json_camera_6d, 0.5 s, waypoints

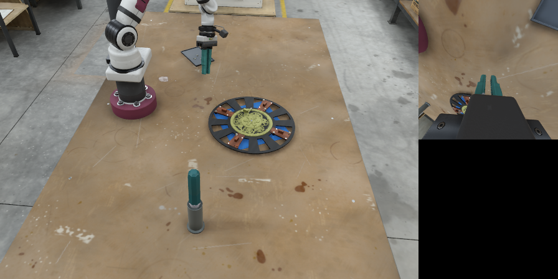R -13 -279 1375, -4 93 37, 69 -24 68, 11. Camera 1563, 0 -72 -69
{"arm": {"position": [-0.013, -0.279, 1.375], "rotation": [-0.724, -0.281, 0.630, 0.689, -0.245, 0.683], "gripper": 0.011}}

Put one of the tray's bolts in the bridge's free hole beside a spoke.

{"arm": {"position": [-0.070, -0.395, 1.513], "rotation": [-0.895, -0.416, 0.164, 0.412, -0.627, 0.661], "gripper": 0.011}}
